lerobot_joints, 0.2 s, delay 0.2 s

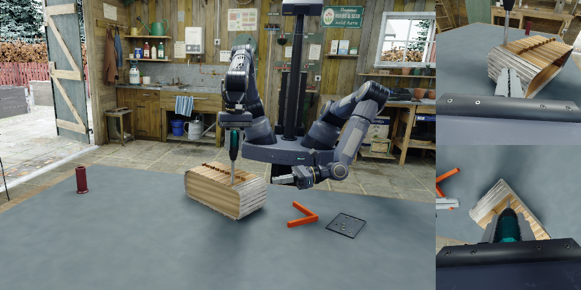R joints -15 44 -17 63 -8 74 -16, 594 -201 268, 2 1 -100, 36 -93 0, 31. L joints 5 65 4 92 87 54 21, 543 -47 138, 23 -95 -19, -97 -24 0, 2. Torso joints 532. Base. Camera 1608 -47 567, -94 -20 -28, -21 98 3
{"right_j1.pos": -15.1, "right_j2.pos": 43.9, "right_j3.pos": -17.3, "right_j4.pos": 63.3, "right_j5.pos": -8.0, "right_j6.pos": 74.0, "right_j7.pos": -16.5, "right_grip.pos": 28, "left_j1.pos": 4.9, "left_j2.pos": 65.3, "left_j3.pos": 3.8, "left_j4.pos": 91.8, "left_j5.pos": 87.2, "left_j6.pos": 54.0, "left_j7.pos": 21.3, "left_grip.pos": 2, "t1.pos": 532.3, "forward.pos": 0.0, "left.pos": 0.0, "turn_left.pos": 0.0}

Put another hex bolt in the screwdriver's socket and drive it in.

{"right_j1.pos": -14.8, "right_j2.pos": 44.4, "right_j3.pos": -17.2, "right_j4.pos": 63.2, "right_j5.pos": -7.9, "right_j6.pos": 73.8, "right_j7.pos": -16.6, "right_grip.pos": 0, "left_j1.pos": 4.9, "left_j2.pos": 65.2, "left_j3.pos": 3.8, "left_j4.pos": 91.8, "left_j5.pos": 87.2, "left_j6.pos": 54.0, "left_j7.pos": 21.4, "left_grip.pos": 0, "t1.pos": 532.1, "forward.pos": 0.0, "left.pos": 0.0, "turn_left.pos": 0.0}
